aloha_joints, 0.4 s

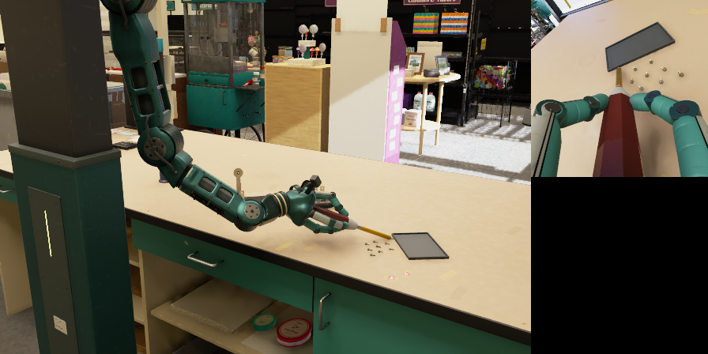R joints 60 3 56 135 -53 6, 393 -364 52, 62 -66 -42, -64 -12 -76, 24, tips 0 -21 151, 19 11 151, -16 9 151. Torso joints 728. Base. Camera -717 -969 543, 76 58 -28, 60 -80 -1
[1.055, 0.044, 0.969, 2.365, -0.929, 0.112, 0.16, 0.000, -0.021, 0.151, 0.019, 0.011, 0.151, -0.016, 0.009, 0.151, 0.728, 0.000, 0.000, 0.000]

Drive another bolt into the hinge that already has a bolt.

[1.076, 0.005, 1.054, 2.265, -0.913, 0.148, 0.06, -0.001, 0.004, 0.137, 0.004, -0.012, 0.139, 0.004, -0.013, 0.134, 0.728, 0.000, 0.000, 0.000]
